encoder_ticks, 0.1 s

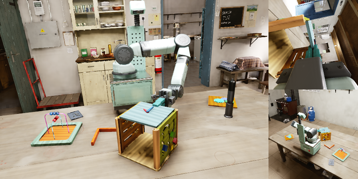R joints -90 81 -45 124 -60 42 84, 389 65 184, 72 -69 0, 0 0 100, 6. Camera 1130 -139 536, -94 14 -33, 16 98 -6
1019,2968,1541,3462,1360,2527,3001,6

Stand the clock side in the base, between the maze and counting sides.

1063,2905,1581,3476,1292,2577,3041,0
